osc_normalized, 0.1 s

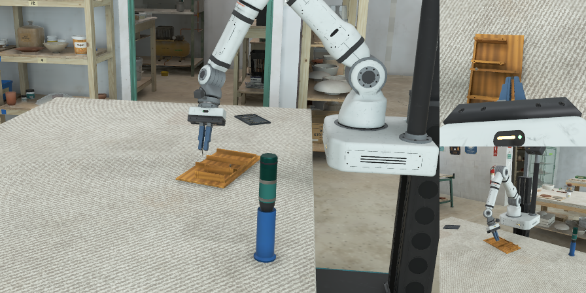R 546 122 827, 4 46 -88, 99 -15 -3, 6. Base. Camera 301 1738 1335, 11 -95 -30, -99 -12 1

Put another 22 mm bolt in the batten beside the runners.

[0.010, 0.025, -0.016, 0.008, -0.007, 0.006, 1.00, 0.000, 0.000, 0.000]
